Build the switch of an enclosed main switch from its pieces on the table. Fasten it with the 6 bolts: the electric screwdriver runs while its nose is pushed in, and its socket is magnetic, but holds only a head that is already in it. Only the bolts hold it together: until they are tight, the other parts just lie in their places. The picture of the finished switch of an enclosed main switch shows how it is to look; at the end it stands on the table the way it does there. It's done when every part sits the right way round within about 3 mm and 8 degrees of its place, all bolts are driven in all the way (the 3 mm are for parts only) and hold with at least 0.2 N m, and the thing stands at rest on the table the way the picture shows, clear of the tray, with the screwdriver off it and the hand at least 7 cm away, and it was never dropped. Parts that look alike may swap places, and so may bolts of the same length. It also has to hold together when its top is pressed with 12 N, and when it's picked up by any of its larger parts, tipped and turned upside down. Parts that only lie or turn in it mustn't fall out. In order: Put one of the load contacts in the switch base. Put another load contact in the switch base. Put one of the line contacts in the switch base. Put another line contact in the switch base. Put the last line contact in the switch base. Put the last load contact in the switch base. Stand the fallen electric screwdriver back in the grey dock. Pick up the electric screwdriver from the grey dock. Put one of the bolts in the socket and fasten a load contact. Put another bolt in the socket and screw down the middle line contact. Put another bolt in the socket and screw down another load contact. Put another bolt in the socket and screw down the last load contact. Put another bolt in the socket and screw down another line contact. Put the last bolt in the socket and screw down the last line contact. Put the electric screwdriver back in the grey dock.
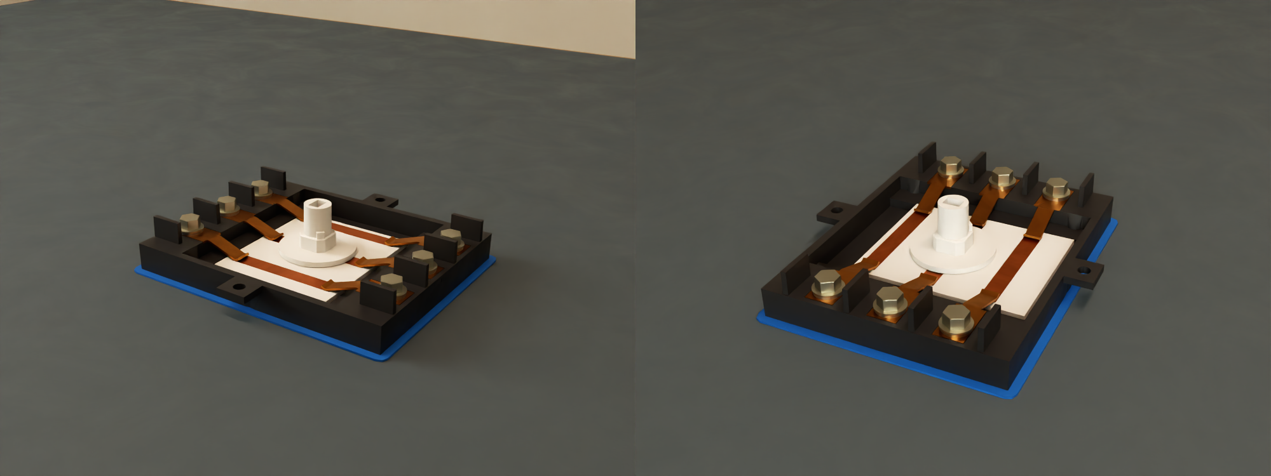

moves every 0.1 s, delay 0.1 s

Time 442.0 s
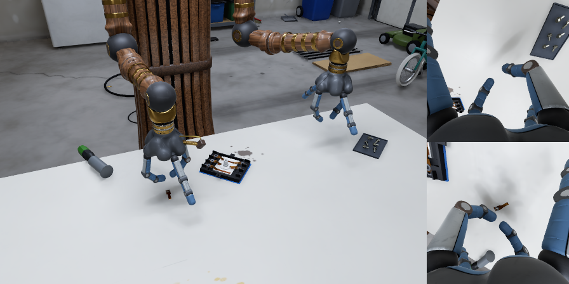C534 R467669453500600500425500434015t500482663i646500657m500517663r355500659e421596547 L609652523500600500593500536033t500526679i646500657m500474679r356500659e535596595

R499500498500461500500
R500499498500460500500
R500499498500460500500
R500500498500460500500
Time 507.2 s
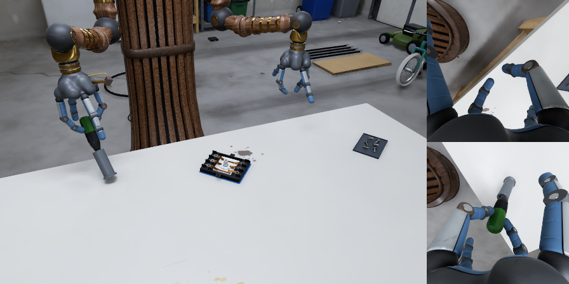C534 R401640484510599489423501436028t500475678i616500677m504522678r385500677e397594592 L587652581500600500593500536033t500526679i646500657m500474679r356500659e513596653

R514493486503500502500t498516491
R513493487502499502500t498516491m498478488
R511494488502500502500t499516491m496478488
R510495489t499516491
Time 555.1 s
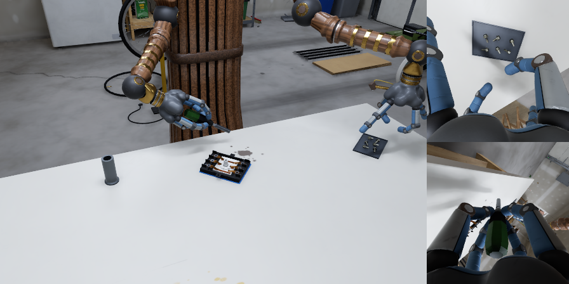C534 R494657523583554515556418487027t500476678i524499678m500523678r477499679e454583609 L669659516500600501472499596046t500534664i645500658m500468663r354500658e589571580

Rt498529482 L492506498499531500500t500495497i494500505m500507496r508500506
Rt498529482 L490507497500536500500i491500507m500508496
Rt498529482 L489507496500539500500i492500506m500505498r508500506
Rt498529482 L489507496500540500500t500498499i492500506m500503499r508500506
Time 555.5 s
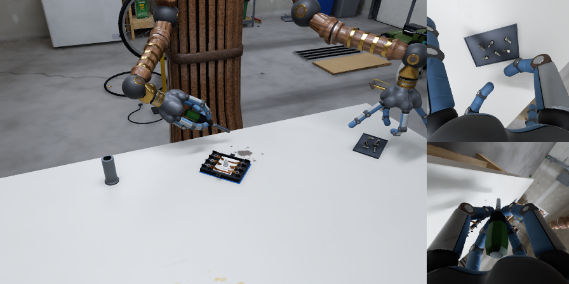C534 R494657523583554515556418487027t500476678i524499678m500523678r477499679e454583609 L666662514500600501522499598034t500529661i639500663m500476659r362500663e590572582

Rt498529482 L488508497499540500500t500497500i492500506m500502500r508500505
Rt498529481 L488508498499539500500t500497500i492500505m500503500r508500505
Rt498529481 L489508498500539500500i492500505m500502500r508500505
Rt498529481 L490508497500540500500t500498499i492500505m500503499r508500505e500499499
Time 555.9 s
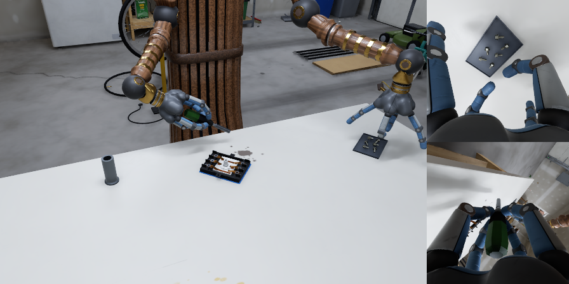C534 R494657523583554515556418487027t500476678i524499678m500523678r477499679e454583609 L661666513500600501575499566028t500526660i630500670m500478659r370500669e590573585

Rt498529481 L490508497499540500500t500498500i492500505m500502500r508500504
Rt498529481 L489508496499540500500t500498500i492500504m500503500r508500504
Rt498529481 L489508497500536500500i495500502m500501500r507500504
Rt498529481 L491506497500532500500t500498500i497500501m500503500
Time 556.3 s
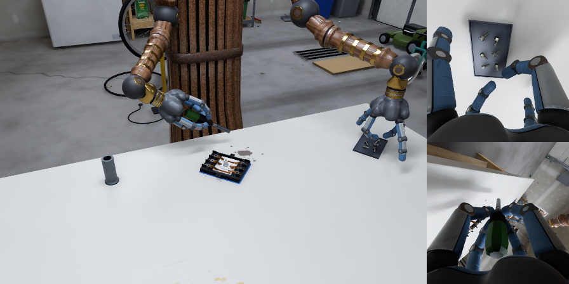C534 R494657523583554515556418487027t500476678i524499678m500523678r477499679e454583609 L656670510500600500600500510023t500524660i620500675m500481659r380500674e590573586

Rt498529481 L493504498499525500500i496500501m500502500r504500502
Rt498529481 L495502499499516500500t500498500m500503500
Rt498529481 L497501501500508500500t500497499i497500501m500503499
Rt498529481 L499500501500503500500
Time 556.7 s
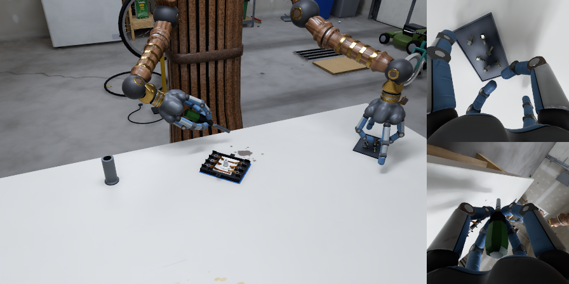C534 R494657523583554515556418487027t500476678i524499678m500523678r477499679e454583609 L654672509500600500597500476019t500522660i616500676m500484659r384500677e590574587

Rt498529481 Lt500498500m500502499
Rt498529481 Lt500498500m500502499
Rt498529481 Lm500502500
Rt498529481 Lt500498500m500502500
Rt498529481
Rt498529481 Lt500498500m500502500
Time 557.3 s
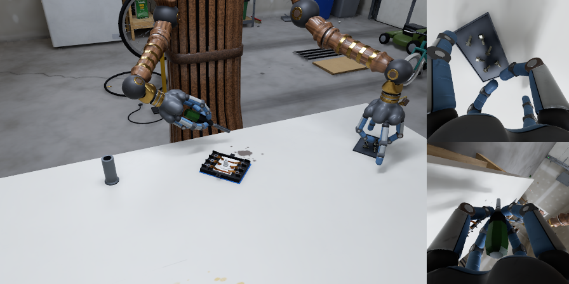C534 R494657523583554515556418487027t500476678i524499678m500523678r477499679e454583609 L654672509500600500597500475009t500517660i615500677m500488658r385500677e590574587

Rt498529481 Lm500502500
Rt498529481
Rt498529481 Lt500498500m500502500
Rt498529481
Rt498529481
Rt498529481 Lt500502503i526500485m500493504r475500486
Rt498529481 Li530500481r469500481
Rt498529481 Li522500486m500494504r479500487
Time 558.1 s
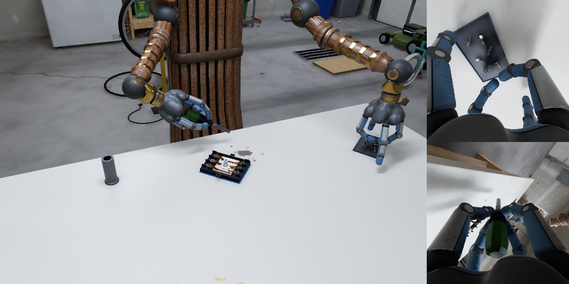C534 R494657523583554515556418487027t500476678i524499678m500523678r477499679e454583609 L654672509500600500597500475009t500516661i628500671m500487660r373500671e590574587

Rt498529481 Li511500491m500497502r490500492
Rt498529481 Li505500496r496500496
Rt498529481 Lr495500496
Rt498529481 Lr496500496
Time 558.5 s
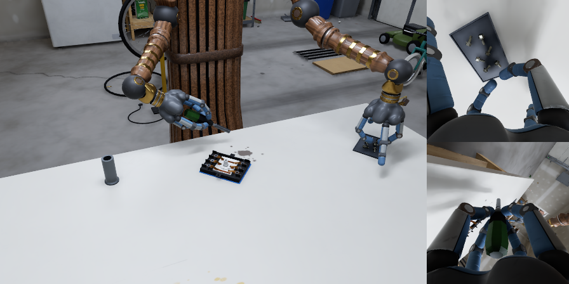C534 R494657523583554515556418487027t500476678i524499678m500523678r477499679e454583609 L654672509500600500597500475015t500517662i646500658m500483663r357500661e590574587

Rt498529481 Lr496500496
Rt498529481 Lr498500498
Rt498529481
Rt498529481
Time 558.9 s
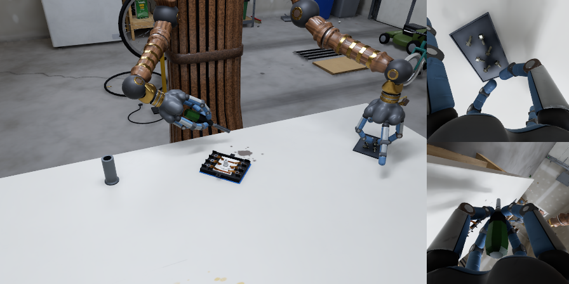C534 R494657523583554515556418487027t500476678i524499678m500523678r478499679e454583609 L654672509500600500597500475015t500517662i646500657m500483663r354500657e590574587

Rt498529481
Rt498529481r539499474
Rt498529481
Rt498529481
Rt498529481
Rt498529481 L501502501
Rt498529481 L504508502
Rt498529481 L506514502
Rt498529481 L506519502500499500500
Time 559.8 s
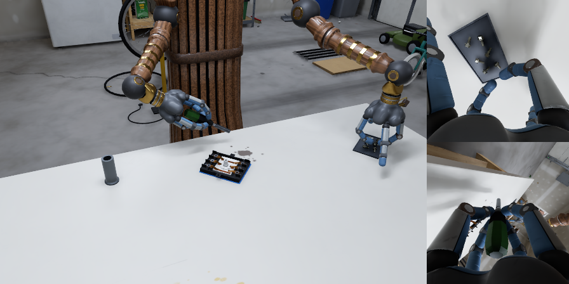C534 R494657523583554515556418487027t500476678i524499678m500523678r478499679e454583609 L655675510500600500597500475015t500517662i646500657m500483663r354500657e592572585

Rt498529481 L504516501
Rt498529480 L501510501
Rt498529480 L499506501
Rt498529481 L499503501
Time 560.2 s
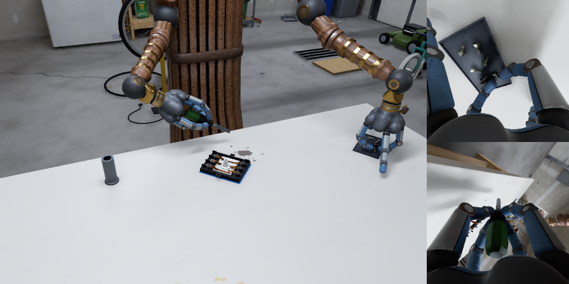C534 R494657523583554515556418487027t500476678i524499678m500523678r478499679e454583609 L657682510500600501597500476015t500517662i646500657m500483663r354500657e595571583

Rt498529481 L500501501
Rt498529481
Rt498529481 Lt500500501
Rt498529481m500464475 Lm500501500
Rt498529481 Lt500496501m500505500
Rt498529481 L499500501t500496501
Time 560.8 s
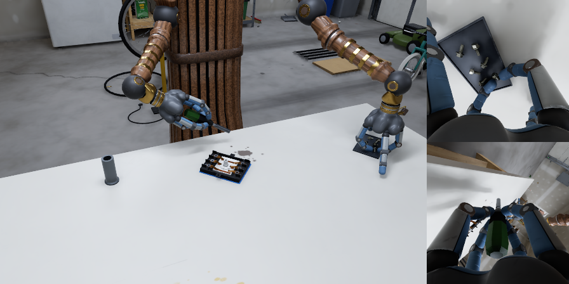C534 R494657523583554515556418487027t500476678i524499678m500523678r478499679e454583609 L657683510500600500597500476014t500517662i646500657m500483663r354500657e595570583

Rt498529481m499464475 Lt500496500m500505500
Rt498529481 Lt500495500m500505500
Rt498529481 Lt500495500m500505500
Rt498529481 Lm500505500
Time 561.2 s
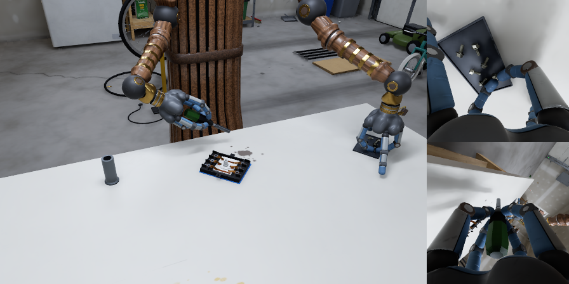C534 R494657523583554515556418487027t500476678i524499678m500523678r478499679e454583609 L657683510500600501597500476002t500511663i646500657m500489663r354500657e595570583

Rt498529481 Lt500500499m500502499
Rt498529481 Lt500499497i498500502m500505495r503500503
Rt498529481 Lt500498497i495500504r507500506
Rt498529481 Lt500496498i494500505m500505496r507500506
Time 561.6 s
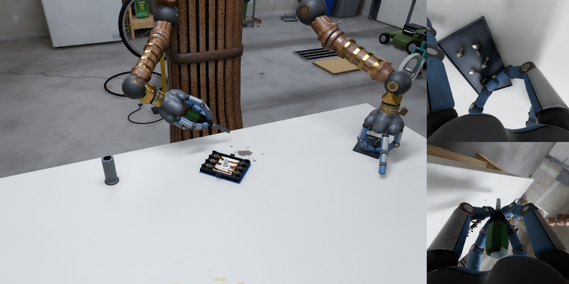C534 R494657523583554515556418487027t500476678i524499678m500523678r478499679e454583609 L657683510500600501597500476000t500510662i645500658m500491662r355500658e595570582

Rt498529481 Li494500505r506500505
Rt498529481 Lt500496498i492500506m500506496r508500506
Rt498529481 Lt500495497i492500506m500507495r508500506
Rt498529481 Li492500506m500508494r508500506
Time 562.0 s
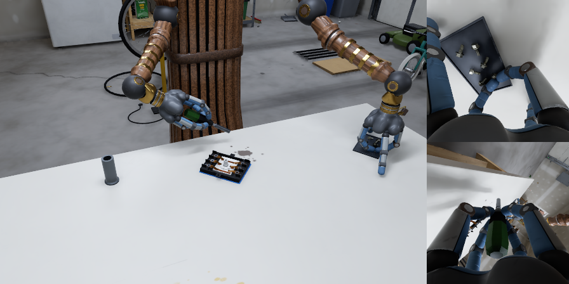C534 R494657523583554515556418487027t500476678i524499678m500523678r478499679e454583609 L657683510500600501597500476000t500509662i637500665m500491663r364500666e595570583

Rt498529481 Lt500495496i492500505m500509494r508500505
Rt498529481 Li492500505r507500505
Rt498529481 Li493500505
Rt498529481 Li492500505r507500504
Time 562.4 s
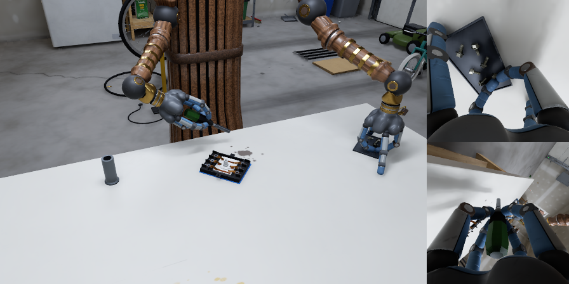C534 R494657523583554515556418487027t500476678i524499678m500523678r478499679e454583609 L657683510500600500597500476000t500509663i630500670m500491663r368500669e595570583

Rt498529481 Li493500504r503500502
Rt498529481 L499498501i498500501
Rt498529481 L499494501i495500503r506500504
Rt498529481 L500487501i494500504r504500503
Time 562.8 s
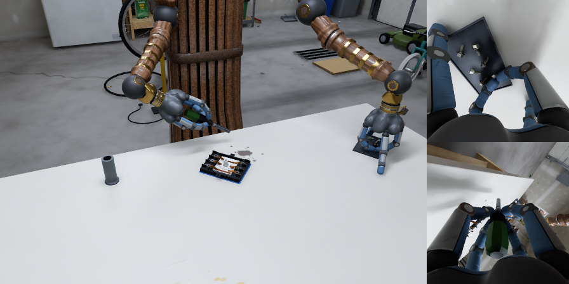C534 R494657523583554515556418487027t500476678i524499678m500523678r478499679e454583609 L657682510500600501597500476000t500509663i629500671m500491663r370500670e594571583

Rt498529481 L500480501m500508494
Rt498529481 L499481501
Rt498529481 L499486501i500499500r498500499
Rt498529481r538498473 L500492501
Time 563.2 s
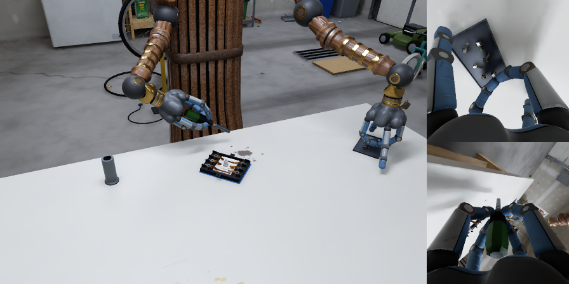C534 R494657523583554515556418487027t500476678i524499678m500523678r478499679e454583609 L657675510500600500597500476000t500509663i623500674m500491663r373500672e592573586

Rt498529481 Li502500499
Rt498529481 Li501500499
Rt498529481
Rt498529481 Li501500499
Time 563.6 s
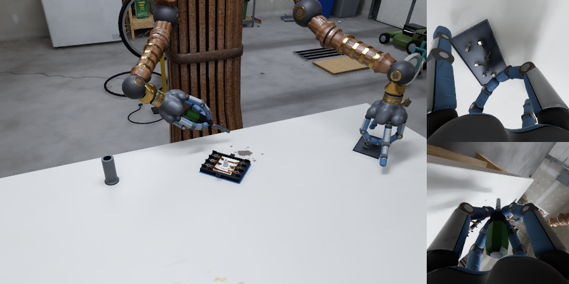C534 R494657523583554515556418487027t500476678i524499678m500523678r478499679e454583609 L657674510500600500597500476000t500509663i624500674m500491663r372500672e592573586

Rt498529481 Li499500501
Rt498529481 Li497500501
Rt498529481 Li498500501
Rt498529481i467499480 Li500500499
Rt498529481 Li498500501
Rt498529481
Rt498529481 Li495500502
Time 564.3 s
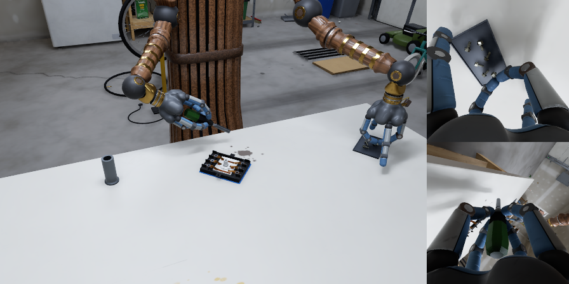C534 R494657523583554515556418487027t500476678i524499678m500523678r478499679e454583609 L657674510500600501597500476000t500509663i621500675m500491663r372500672e592573586

Rt498529481 Li497500501
Rt498529481 Li498500501
Rt498529481 Li497500501
Rt498529481
Rt498529481
Rt498529481
Rt498529481
Rt498529481
Rt498529481
Rt498529481
Rt498529481
Rt498529481
Rt498529481
Rt498529481 L498499502500499500500
Rt498529481 L491499504500495500500
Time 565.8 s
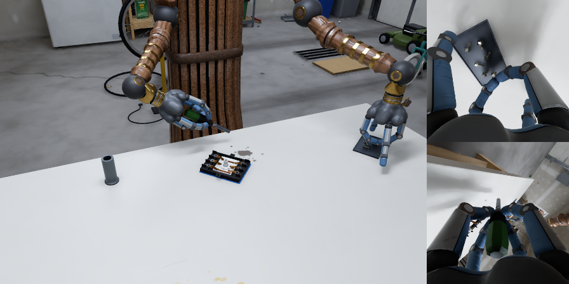C534 R494657523583554515556418487027t500476678i524499678m500523678r478499679e454583609 L657674510500600501597500477000t500509663i615500677m500491663r372500672e592573586

R500499501500499500500t498529481 L482499507500489500500
Rt498529481 L469500511500480500500
Rt498529481 L459500514500473500500
Rt498529481 L453501516500470500500
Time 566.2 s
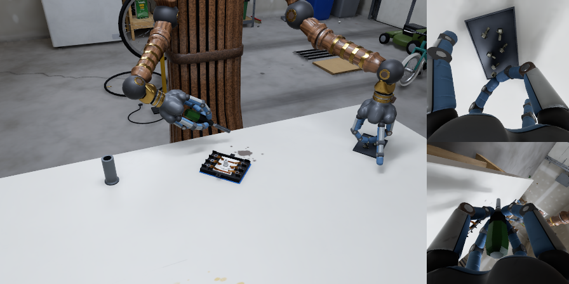C534 R494657523583554516556418487027t500476678i524499678m500523678r478499679e454583608 L644674514500600500600500505000t500509663i615500677m500491663r372500672e583578595

Rt498529481m499465476 L450502517500468500500
Rt498529481 L450502518500467500500
Rt498529481 L450502519500468501500
Rt498529481 L451502518500468501500t500494495
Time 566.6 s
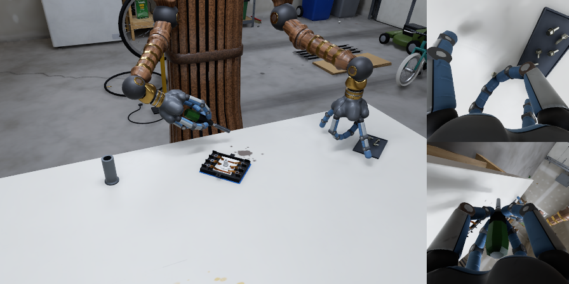C534 R494657523583554516556418487027t500476678i524499678m500523678r478499679e454583608 L622675522501600500585499553000t500509663i615500677m500491663r372500672e573584612

Rt498529481 L452502517500467501500
Rt498529481 L453502516500467501500
Rt498529481 L453502515500468501500
Rt498529481 L452501516499468501500
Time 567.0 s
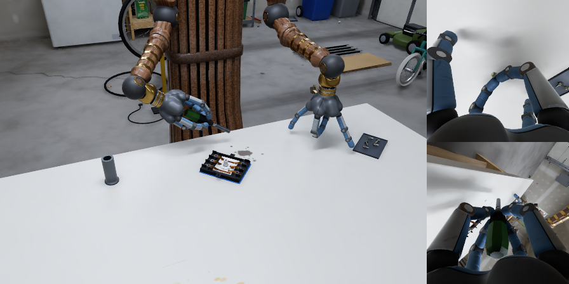C534 R494657523583554516556418487027t500476678i524499678m500523678r478499679e454583608 L601675529502600500548499588000t500509663i615500677m500491663r372500672e569585626

Rt498529481 L452501517499468501500
Rt498529481 L451501518500468502500
Rt498529481 L452502518500469502500
Rt498529481 L459505515500474501500m500507495
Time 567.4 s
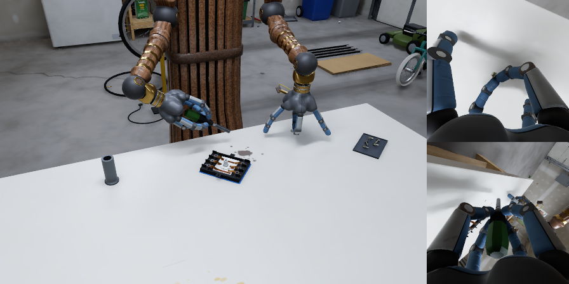C534 R494657523583554516556418487027t500476678i524499678m500523678r478499679e454583608 L579676536501600500500500600000t500509663i615500677m500491663r372500672e567585638

Rt498529481 L470507510500481501500
Rt498529481 L483509506500489501500
Rt498529481 L493511503500496501500
Rt498529481 L498509502500499501500
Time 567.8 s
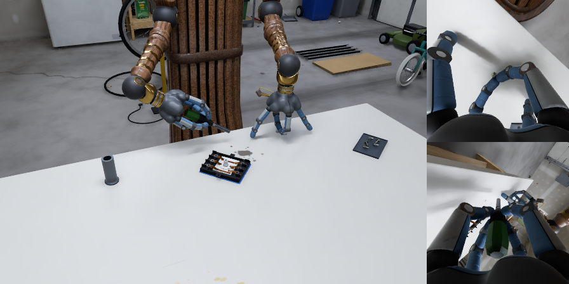C534 R494657523583554516556418487027t500476678i524499678m500523678r478499679e454583608 L570680539501600500480500598000t500509663i615500677m500491663r372500672e566585640

Rt498529481 L500505501
Rt498529481 L500504501
Rt498529481 L500504501t500496497m500505496r499500499
Rt498529481 Lt500499499m500502499r499500500
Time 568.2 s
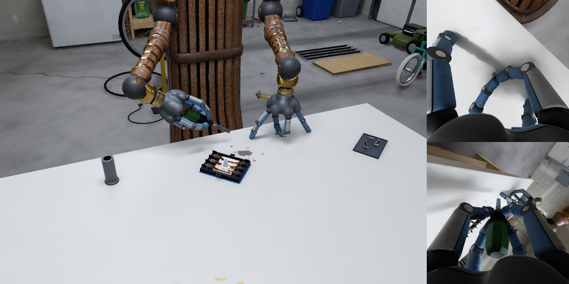C534 R494657523583554516556418487027t500476678i524499678m500523678r478499679e454583608 L570682539499600500480500598000t500509663i616500677m500491663r372500672e566585640

Rt498529481 Lt500501500m500499500
Rt498529481 Lt500502500m500498500
Rt498529481 Lt500502500m500497500r502500501
Rt498529481 Lt500503500m500497500r503500502
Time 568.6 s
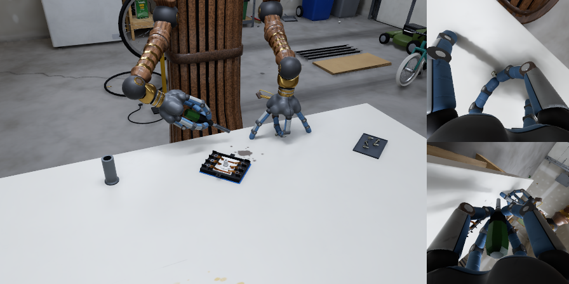C534 R494657523583554516556418487027t500476678i524499678m500523678r478499679e454583608 L570682539498600500480500598001t500511663i616500677m500490663r372500671e566585640

Rt498529481
Rt498529481
Rt498529481 Lt500502500m500497500r502500501
Rt498529481 Lr502500502
Rt498529481
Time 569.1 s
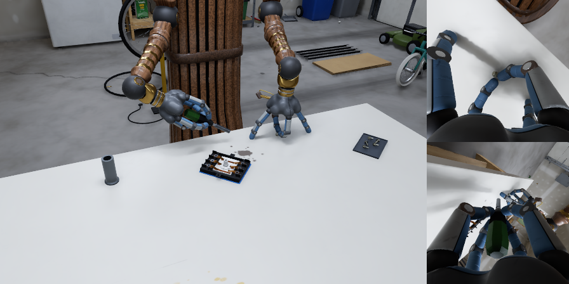C534 R494657523583554516556418487027t500476678i524499678m500523678r478499679e454583608 L570682539498600500480500598007t500514663i616500677m500487663r372500672e566585640

Rt498529481 Lr503500502
Rt498529481 Lt500502500i508499496m500498500r499500500
Rt498529481 Li513499494m500498500r489500492
Rt498529481 Lt500502500i526499484r488500491
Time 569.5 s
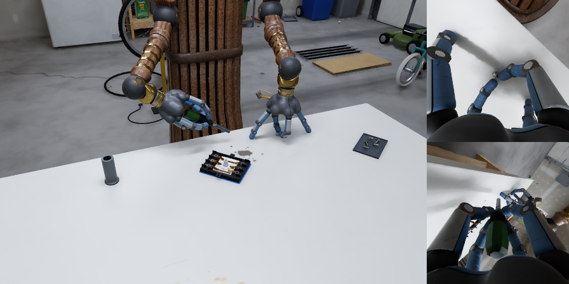C534 R494657523583554516556418487027t500476678i524499678m500523678r478499679e454583608 L570682539499600500480500598012t500516663i620500675m500484663r370500671e566585640

Rt498529481 Li520500488r482500485
Rt498529481 L500499501t500502500i521500483m500498500r487500489
Rt498529481 L500495501t500502500i510500492r491500492
Rt498529481 L500491502500499499500t500503500i505500495m500497500
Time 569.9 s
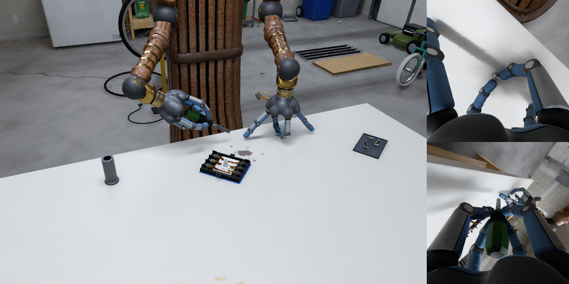C534 R494657523583554516556418487027t500476678i524499678m500523678r478499679e454583608 L570681539500600500480500598015t500518663i645500658m500483663r359500662e566585640

Rt498529481 L501488502500496500500t500503500m500497500r495500496
R501499501t498529481 L503487503500491500500t500503500m500497500
R503499502t498529481 L507489504500481500500t500505500m500494500e503500504
R508499503t498529481 L509492504500472500500t500503500m500497500r496500496
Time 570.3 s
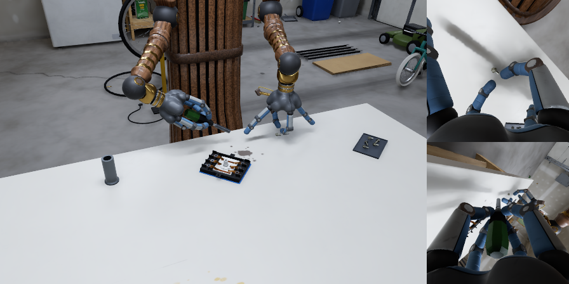C534 R494657524583554516556418487027t500476678i524499678m500523678r478499679e454583608 L572676540500600500464500593023t500522663i646500657m500479663r356500660e566585642

R517500504t498529481 L511495504500466500500t500507500m500492500
R526501506t498529481 L513496504500462500500t500503500m500497500
R532502508t498529481 L513497505500460500500t500507500m500492500r496500496
R533501509t498529481e509498508 L512497506500460500500t500502500m500497500r497500497
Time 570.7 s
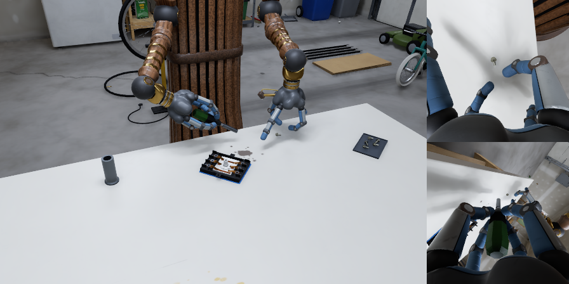C534 R505658526583554516556418487027t500476678i524499678m500523678r478499679e455582611 L577675542500600500419500558035t500527663i646500657m500473663r357500661e565585643

R521500506t498529481 L512497506500460500500t500507501m500492501
R506499502t498529481r539498473 L512498505500464500500t500508506m500490508
Rt498529481 L507499503500480500500t500510508r497500497
Rt498529481m498465476 L501499501m500494506
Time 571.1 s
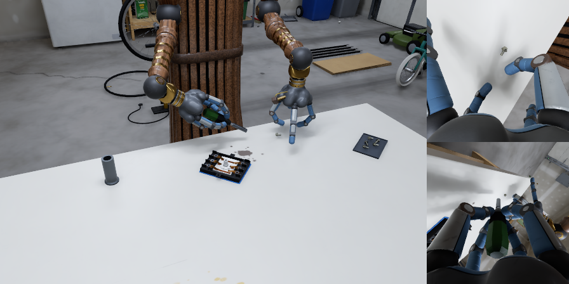C534 R511658527583554516556418487027t500476678i524499678m500523678r478499679e457582613 L582674543500600500401500513054t500537668i646500657m500463669r358500661e564585644

Rt498529481r538498474 L499499501500500499500t500502502
Rt498529481 Lt500503502r497500497
R500499501t498529481 Lt500501501
Rt498529481 Lt500499498r497500497
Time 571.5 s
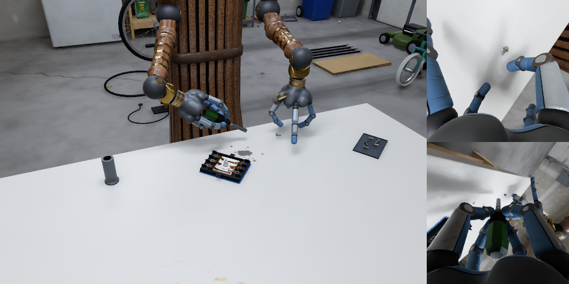C534 R511658527583554516556418487027t500476678i524499678m500523678r478499679e457582613 L582674543501600500401501512060t500541672i646500657m500461670r360500663e564584644

Rt498529481 Lr497500497
Rt498529481m499465476 Lt500500499r494500494
Rt498529481 Lt500501501
Rt498529481
Rt498529481
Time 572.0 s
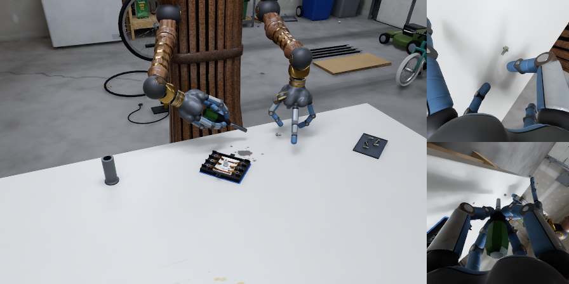C534 R511658527583554516556418487027t500476678i524499678m500523678r478499679e457582613 L582674543501600500401501513059t500540670i646500657m500461670r360500663e564584644

Rt498529481
Rt498529481
Rt498529481
Rt498529481
Rt498529481
Rt498529481
Rt498529481
Rt498529481
Rt498529481
Rt498529481
Rt498529481
Rt498529481
Rt498529481
Rt498529481
Rt498529481
Rt498529481
Rt498529481
Rt498529481
Rt498529481
Rt498529481
Rt498529481
Rt498529481
Rt498529481
Rt498529481r539499473
Rt498529481
Rt498529481
Rt498529481
Rt498529481
Rt498529481
Rt498529481
Rt498529481
Rt498529481
Rt498529481
Rt498529481
Rt498529481
Rt498529481
Rt498529481
Rt498529481
Rt498529481
Rt498529481
Rt498529481
Rt498529481
Rt498529481
Rt498529481
Rt498529481
Rt498529481
Rt498529481
Rt498529481
Rt498529481
Rt498529481
Rt498529481
Rt498529481
Rt497529481
Rt497529481
Rt497529482r538499474
Rt497529482
Rt497529481
Rt497529481r539499473
Rt497529481
Rt497529481
Rt497529481
Rt497529481
Rt497529481
Rt497529481
Rt497529481
Rt497529481
Rt497529481
Rt497529481
Rt497529481
Rt497529481
Rt497529481
Rt497529481
Rt497529481
Rt497529481
Rt497529481
R504497498500499500500t497529481
R511494493500497500500t497529482m499465477
R520489489500495500500t497529481
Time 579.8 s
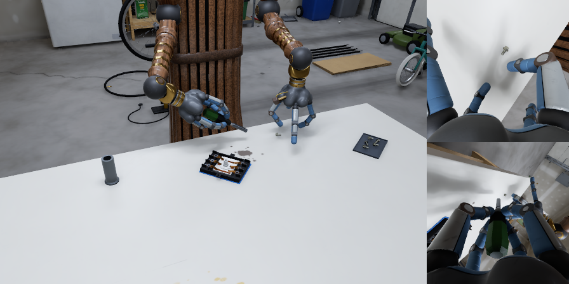C534 R512658526583554517556418488027t500476678i524499678m500523678r478499679e457583610 L582674543501600500401501513059t500540670i646500657m500461670r360500663e564584644

R525486490500495500500t497529481e494503484
R518487501500498500500t497529481e491500500
R508489512500503500500t497529481e490497517
R502489516499505500500t497529481e489495523
